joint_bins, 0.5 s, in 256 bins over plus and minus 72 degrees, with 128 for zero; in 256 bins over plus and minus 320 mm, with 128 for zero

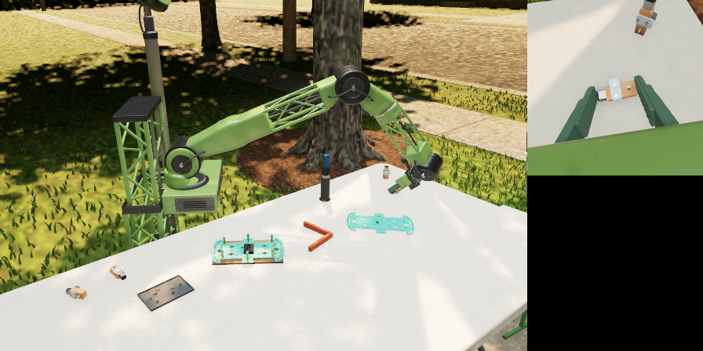R joints 3 63 79 46 69 23, 951 118 787, -26 68 -69, 84 51 19, 62. Torso joints 632. Base. Camera 333 -1606 1641, 2 91 -41, 100 -3 -2

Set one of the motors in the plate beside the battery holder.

124 121 133 116 111 149 118 128 128 128 128
